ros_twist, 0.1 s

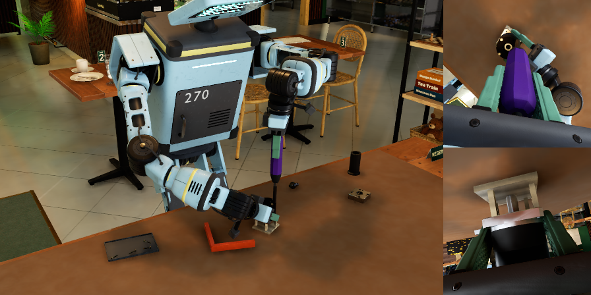R 481 -18 47, -34 75 -57, -91 -41 0, 60. L 513 -11 275, -2 -2 -100, 71 -71 0, 32. Camera 1559 -826 870, -78 47 -40, 52 86 -1

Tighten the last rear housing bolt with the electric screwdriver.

right_twist: {linear: {x: 0.000, y: 0.000, z: 0.000}, angular: {x: 0.00, y: 0.00, z: 0.00}}
right_gripper: {position: 0.054}
left_twist: {linear: {x: -0.004, y: -0.014, z: 0.000}, angular: {x: 0.00, y: 0.00, z: 0.00}}
left_gripper: {position: 0.026}
